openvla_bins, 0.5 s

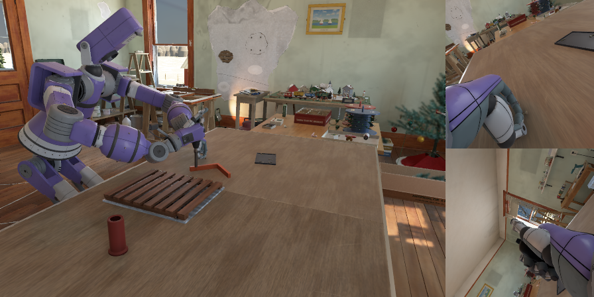R -89 -116 1152, 17 -59 79, 97 -3 -24, 0, tips 67 95 79, 21 34 77, 5 29 63, -11 28 59. L -93 50 1449, 16 96 23, -38 28 -88, 0, tips 17 -40 106, 19 -51 108, 7 -45 63, -10 -43 56. Base. Camera 1237, 2 -96 -29

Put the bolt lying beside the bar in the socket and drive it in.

128 128 128 128 128 128 0 128 128 128 128 128 128 128 128 128 128 128 128 145 132 136 132 98 121 1 128 128 128 128 128 128 128 128 128 128 128 128 128 128 128
